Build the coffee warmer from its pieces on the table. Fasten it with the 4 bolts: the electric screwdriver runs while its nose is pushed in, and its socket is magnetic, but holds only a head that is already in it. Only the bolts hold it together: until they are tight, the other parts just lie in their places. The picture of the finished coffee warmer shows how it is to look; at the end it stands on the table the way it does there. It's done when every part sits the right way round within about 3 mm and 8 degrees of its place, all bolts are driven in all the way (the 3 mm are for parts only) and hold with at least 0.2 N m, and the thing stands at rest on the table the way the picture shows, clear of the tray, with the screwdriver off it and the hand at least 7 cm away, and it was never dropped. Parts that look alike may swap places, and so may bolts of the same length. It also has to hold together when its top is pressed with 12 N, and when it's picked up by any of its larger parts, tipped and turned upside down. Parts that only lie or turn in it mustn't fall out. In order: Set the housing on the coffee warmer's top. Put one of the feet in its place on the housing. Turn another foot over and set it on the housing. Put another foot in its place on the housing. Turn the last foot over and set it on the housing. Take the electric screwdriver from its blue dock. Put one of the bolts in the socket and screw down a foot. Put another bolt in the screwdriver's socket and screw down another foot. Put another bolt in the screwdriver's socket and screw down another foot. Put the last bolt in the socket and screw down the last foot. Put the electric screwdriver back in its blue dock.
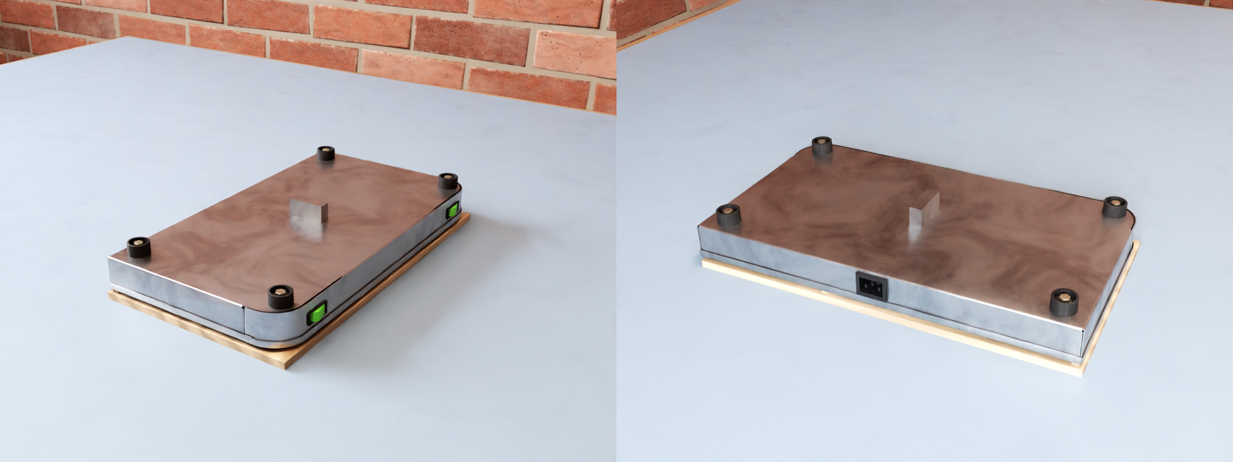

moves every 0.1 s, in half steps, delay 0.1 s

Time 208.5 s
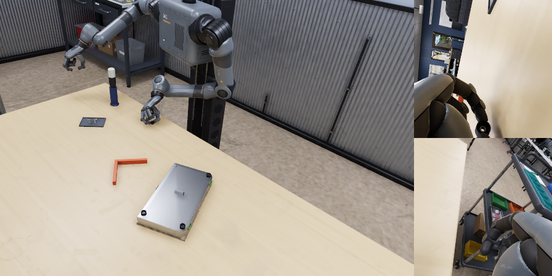C535 R336678644499600500409499458015t517525607i526568609m506543575r487541567e415605719 L452709571532580449570516569005t517470607i525440609m506456568r487460560e537659588

L501498498529500521500t501497499i500504498m500500497r500499498
L501500498529500521500m500500497
L503500500531500522500t501498500i500503499m500499499r500499499
L501500498531500522500t500498500r500499500
L501502498531500522500t500499500m500500502r500500501
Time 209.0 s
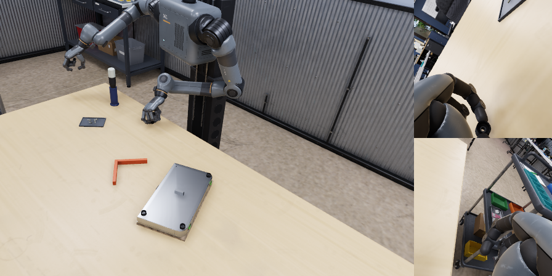C535 R336678644499600500409500458015t517525607i526568609m506543575r487541567e415605719 L451709572517595472568509573006t517470607i525440609m506456564r487459558e548656586

L502502497531500522500i500502499m500501503r500500502
L502504497528500520500m500501503r500501503
L502506497525500517500t501499499i500501499m500500503
L502508497518500513500m500500503r500500503
L503506495510500507500m500500503
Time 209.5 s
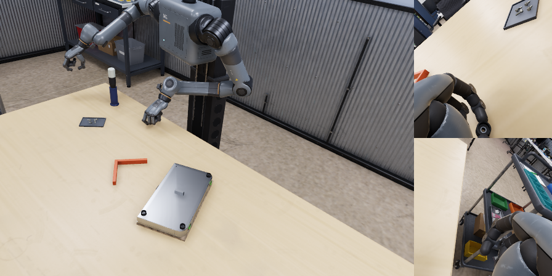C535 R336678644499600500409499458015t517525607i526568609m506543575r487541567e415605719 L451711572498600500567501574006t517471608i525440609m506456569r487459561e557652582

L502506497i500502499r500500502
L502506497t500498500i500503499m500501500r500501500
L502506497t500499500i500501500m500500499r500500499
Lt500501500i500499500
Li500498500
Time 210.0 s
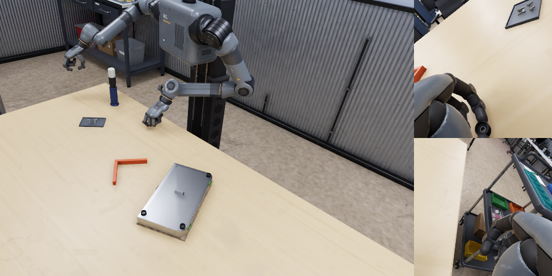C535 R336678644499600500409499458015t517525607i526568609m506543575r487541567e415605719 L452712571496600503567500575006t517471607i525440609m506456570r487459562e559651581

Lt500502500i500498500
Lt500503500i500497500
Lt500504500i500497500
hold
Lt501503500
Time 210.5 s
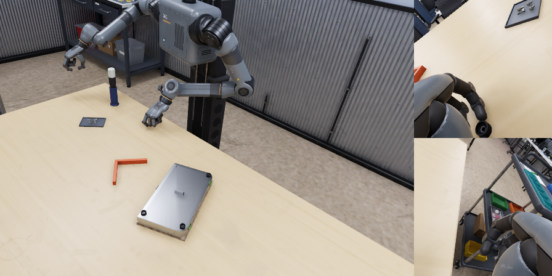C535 R336678644499600500409499458015t517525607i526568609m506543575r487541567e415605719 L452712571496600503567500574012t517475607i525436609m506456570r487459562e559651581

L500500500498500499500t500501500
L501500498497500498500
L501500498495500497500t500499500
L501500498495500497500
L500500500497500498500
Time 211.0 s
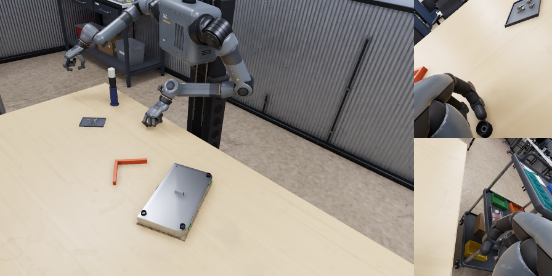C535 R336678644499600500409499458015t517525607i526568609m506543575r487541567e415605719 L452712571498600500567501574013t517476607i526436609m506456570r487459562e558651581

L500500500t500500501
hold
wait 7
Lm500500503r500501503
Lt500494500i499505500m500500505r500501505
Lt500490500
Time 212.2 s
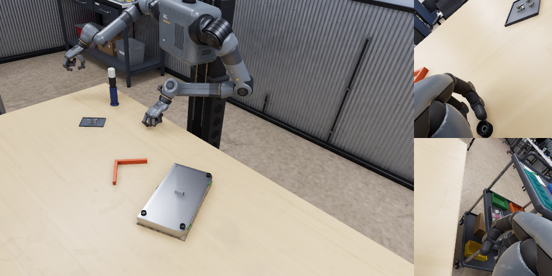C535 R336678644499600500409499458015t517525607i526568609m506543575r487541567e415605719 L452712571499600500567501574013t517475607i526436609m506456571r487459562e558652581

Lt500496500
Lt500503500i500501500
Lt501502499i500503498m500500499r500500499
Lt501499499i500503498m500500497r500500497
L500492500
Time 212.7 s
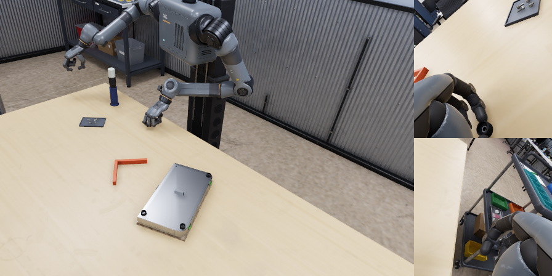C535 R336678644499600500409499458015t517525607i526568609m506543575r487541567e415605719 L452712571499600500567501574007t517472607i525440609m506456575r487460567e558652581

L500480500t501497500i500502500m500500497r500500497e501500496
L500474500t500497499i500503499m500500497r500500497
L500476500i500504499m500500497r500500497
L500484500t500496499m500500497r500500497
L500492500m500500497
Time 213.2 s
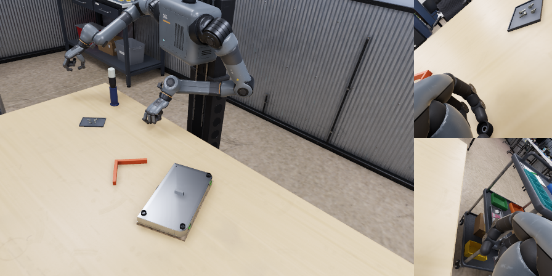C535 R336678644499600500409499458015t517525607i526568609m506543575r487541567e415605719 L452708571498600500567501574006t517470607i525441608m506456570r487460562e559651581

Lm500500497r500499498
hold
Lr500499499
Lm500499499r500499499
hold
L502494494500498500500
L507480483500492500500
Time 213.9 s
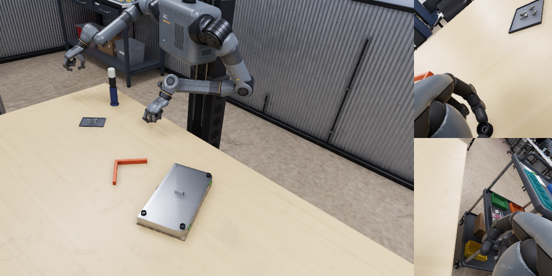C535 R336678644499600500409499458015t517525607i526568609m506543575r487541567e415605719 L452707571498600500567501574006t517470607i525441609m506455565r487458558e559651581

L515464469500486500500
L522446454500478500500
L524440438498472499500
L521446424498470499500
L518462415500470500500
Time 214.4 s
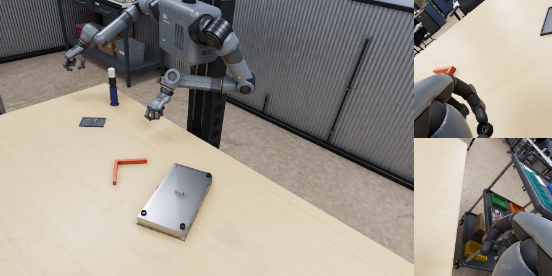C535 R336678644499600500409499458015t517525607i526568609m506543575r487541567e415605719 L456696561498600499554501584006t517470607i525441609m506455565r487458558e560649584

L514480407500470500500e477516498
L513492404498470499500
L517496402498470499500
L525498405500470500500
L531500407500472500500e480512486
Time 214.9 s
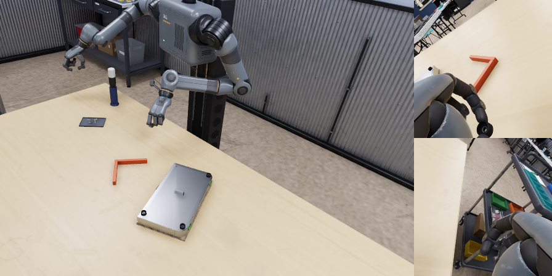C535 R336678643499600500409499458015t517525607i526568609m506543575r487541567e415605719 L461691537499600499529501596006t517470607i525441609m506455565r487458558e555653585

L539502410498472499500
L542500412498472499500
L547500416498470499500
L553500417498470499500e496506475
L558500421498472499500e503504468
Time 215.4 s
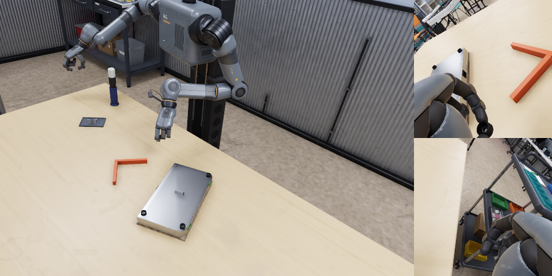C535 R336678644499600500409499458015t517525607i526568609m506543575r487541567e415605719 L471691513499600499503501600006t517470607i525441609m506455565r487458558e550656582

L562498422498472499500
L561502428500472500500
L552514436500472500500e490504483
L538520449498478499500e497502476
L525522464498484499500e504500476
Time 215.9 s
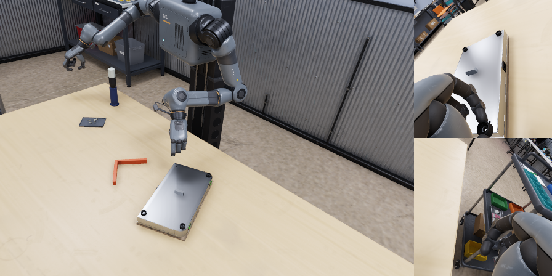C535 R336678643499600500409499458015t517525607i526568609m506543575r487541567e415605719 L485691494499600499479500598006t517470607i525441609m506455565r487458558e548657576

L512518479498490499500
L504510491
hold
hold
hold
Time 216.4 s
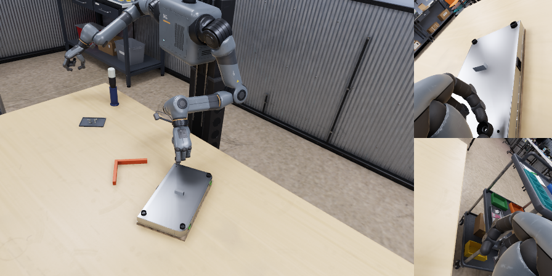C535 R336678643499600500409499458015t517525607i526568609m506543575r487541567e415605719 L490696487500600499469501595006t517470607i525441609m506455565r487458558e548658573

hold
hold
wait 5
Lt502497499
hold
hold
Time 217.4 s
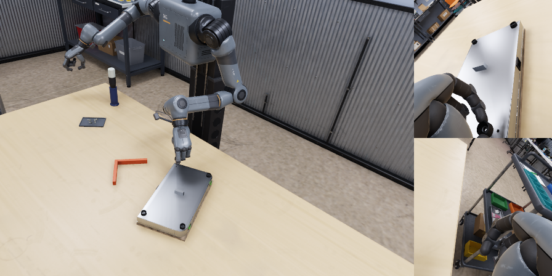C535 R336678644499600500409499458015t517525607i526568609m506543575r487541567e415605719 L490696487500600498469502595006t517470607i525441609m506455565r487458558e548658573

L500504497t501496499
L500514493
L500522490
L497522490
L497518493
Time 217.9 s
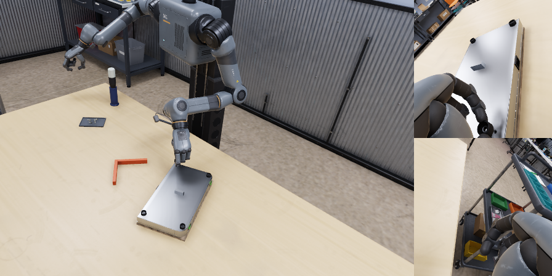C535 R336678644499600500409499458015t517525607i526568609m506543575r487541567e415605719 L490698487500600499469502595006t518470607i525441609m506455565r487458558e548658572

L500514497
L500510500
L500506500
L500504500
Lt500497499
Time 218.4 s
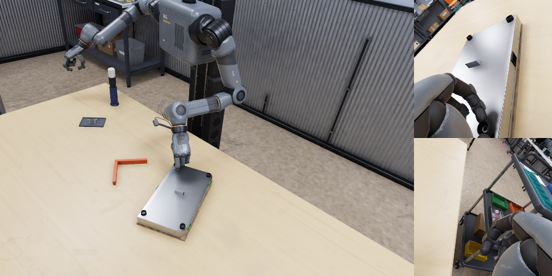C535 R336678644499600500409499458015t517525607i526568609m506543575r487541567e415605719 L489702485500600499469502595006t518470607i525441609m506455565r487458558e547658572

hold
hold
hold
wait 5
Lt501498499i500502499
Lt500499500i500501500
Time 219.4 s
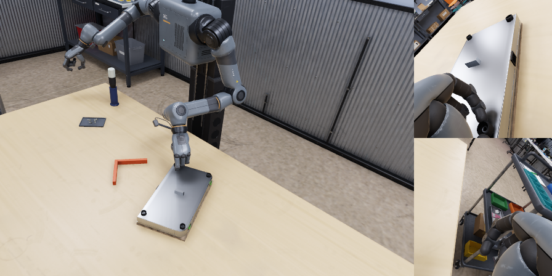C535 R336678644499600500409499458015t517525607i526568609m506543575r487541567e415605719 L489702485500600498469502595006t517470607i525441609m506455565r487458558e547658572

Lt500501500i500499500
Lt500502500i500498500
Lt500502500i500498500
Lt500503500i500497500
Li500497500m500500501r500500501
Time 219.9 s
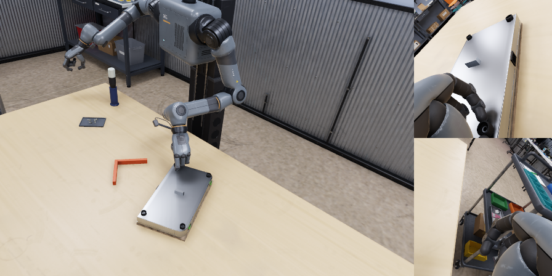C535 R336678644499600500409499458015t517525607i526568609m506543575r487541567e415605719 L489702485500600498469502595008t517472607i525439609m506455565r487458558e547658572

Lt501500500i500497500m500501505r500501504
L500496500t501500500i500496500m500501507r500502506
L500482500m500501507r500501506
L500472500t500502500i500497500r500501504
L500472500m500500503r500500503
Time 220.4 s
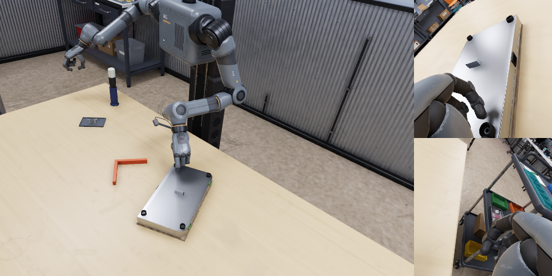C535 R336678644499600500409499458015t517525607i526568609m506543575r487541567e415605719 L489701485500600499469502595012t517474608i526434609m506456571r487460563e547658572

L500480500
L501488498
hold
hold
L500500500
